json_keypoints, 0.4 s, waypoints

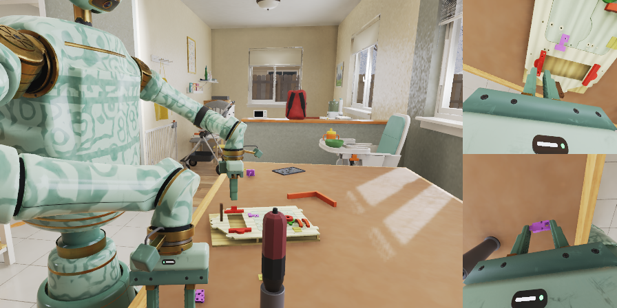R 385 -342 63, 4 -21 -98, -98 -19 0, 40. L 403 205 82, 1 0 -100, 27 -96 1, 14. Base. Camera 529 -715 410, -14 97 -20, 99 14 0
{"right": {"points": [380.3, -317.4, 180.7, 414.4, -336.5, 63.4, 355.8, -347.9, 63.4]}, "left": {"points": [401.1, 205.2, 201.7, 407.1, 188.6, 81.8, 398.0, 221.1, 81.6]}, "base": [0.0, 0.0, 0.000]}

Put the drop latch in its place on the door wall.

{"right": {"points": [384.1, -277.1, 231.7, 419.6, -279.9, 114.5, 370.5, -287.1, 110.3]}, "left": {"points": [420.3, 189.5, 233.2, 427.6, 158.7, 116.2, 407.9, 185.8, 112.7]}, "base": [0.0, 0.1, 0.000]}
